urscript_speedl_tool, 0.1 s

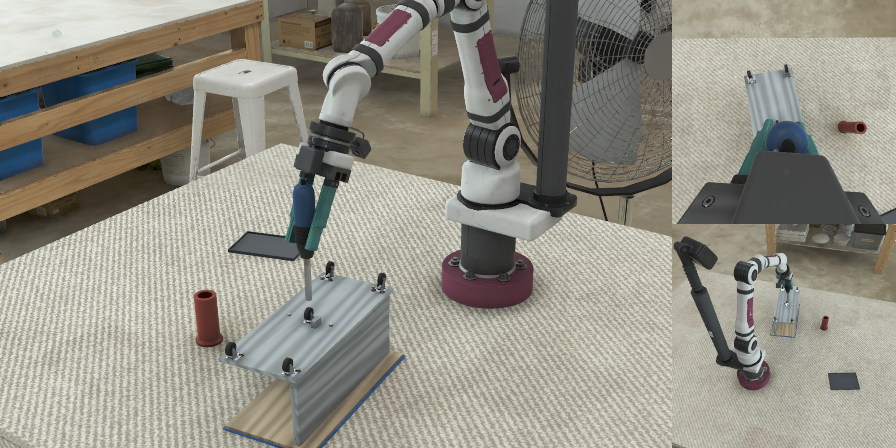R -70 625 1347, -30 91 -30, -71 0 71, 32. Camera 887, -1 41 91, 100 3 0

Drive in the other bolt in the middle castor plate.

speedl(in_tool([0.001, -0.005, 0.022, -0.21, -0.04, 0.00]), a=5)
rq_move(254)
